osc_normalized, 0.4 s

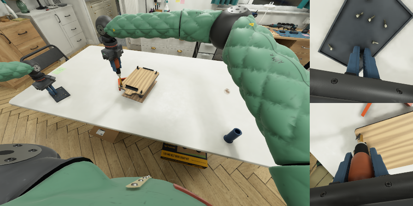R 660 390 227, -1 1 -100, 97 -25 -1, 34. L 534 894 16, 0 0 -100, -100 4 0, 9. Camera 136 29 602, 63 15 -76, 24 -97 1

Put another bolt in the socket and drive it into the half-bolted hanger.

[-0.003, -0.003, 0.014, 0.000, 0.000, 0.000, 1.00, 0.000, -0.004, -0.003, 0.000, 0.000, 0.000, 1.00]
